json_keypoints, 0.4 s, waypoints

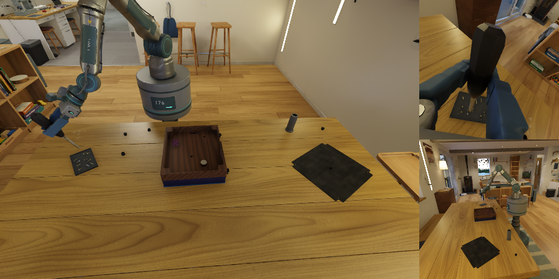R 587 -390 978, 44 -69 -57, -84 -54 0, 31. Base. Camera 1226 200 1467, -74 7 -67, 7 100 2
{"arm": {"points": [533.7, -306.9, 1046.0, 608.3, -376.2, 977.6, 565.3, -403.6, 977.5]}, "base": [0.0, 0.0, 0.000]}

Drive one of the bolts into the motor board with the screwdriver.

{"arm": {"points": [515.7, -326.8, 1046.4, 573.7, -405.6, 976.2, 556.4, -415.7, 976.1]}}
